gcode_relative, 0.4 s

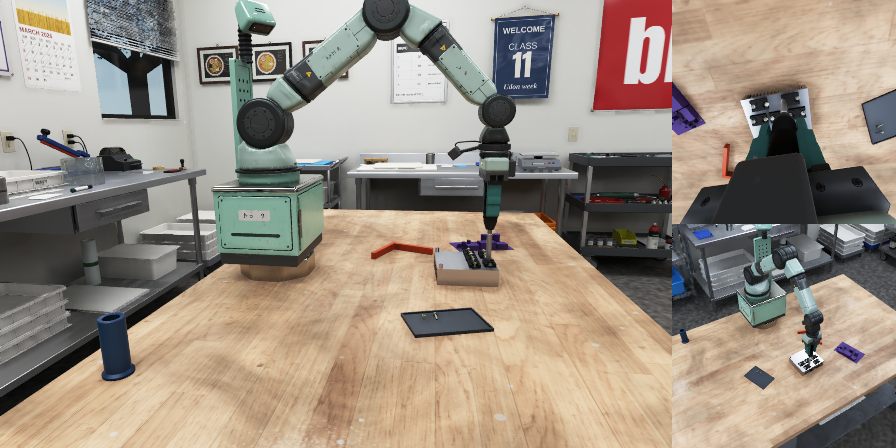R 530 6 171, 0 0 -100, 5 -100 0, 33. Camera 391 -1065 372, -21 95 -22, 98 21 -2

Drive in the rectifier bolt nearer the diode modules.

G91 G1 X-0.4 Y-0.4 Z-3.1 A0.0 B0.0 C0.0 S0.1
